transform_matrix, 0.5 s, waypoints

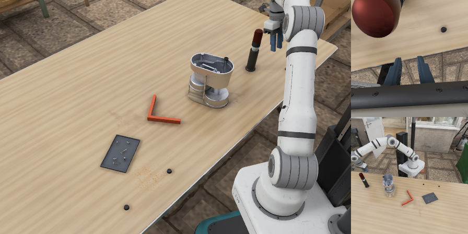R -200 -565 925, -9 24 -97, -94 -35 0, 28. Base. Camera 508 372 1679, -19 -65 -74, -96 27 1
matrix: 0.336 -0.937 -0.093 -0.200 -0.906 -0.348 0.240 -0.565 -0.258 0.003 -0.966 0.925; gripper: 0.028
base: 0.000 0.000 0.000

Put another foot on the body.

matrix: 0.336 -0.937 -0.096 -0.309 -0.907 -0.350 0.234 -0.586 -0.253 0.008 -0.967 0.819
